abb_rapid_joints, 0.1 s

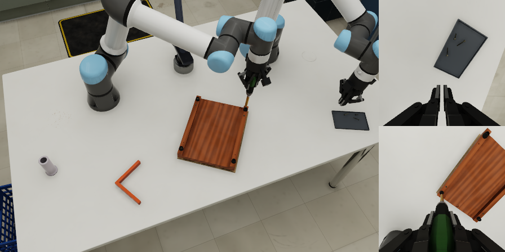R joints 48 22 81 103 89 48, 381 150 227, -2 0 -100, 0 -100 0, 28. L joints -33 6 119 120 83 -121, 525 532 117, 0 -14 -99, 100 4 0, 6. Camera 1102 -385 1228, -52 19 -83, 35 94 0
T_ROB_R: MoveAbsJ [48.5,22.0,81.1,102.6,89.0,48.4], vmax, fine, tool0;
T_ROB_R: g_MoveTo 27.9;
T_ROB_L: MoveAbsJ [-33.3,6.2,118.6,120.4,83.3,-121.1], vmax, fine, tool0;
T_ROB_L: g_MoveTo 6.0;

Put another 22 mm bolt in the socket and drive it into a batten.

T_ROB_R: MoveAbsJ [48.4,22.0,81.0,102.5,89.0,48.4], vmax, fine, tool0;
T_ROB_R: g_MoveTo 0.0;
T_ROB_L: MoveAbsJ [-33.5,8.1,117.1,122.5,85.7,-138.8], vmax, fine, tool0;
T_ROB_L: g_MoveTo 8.0;
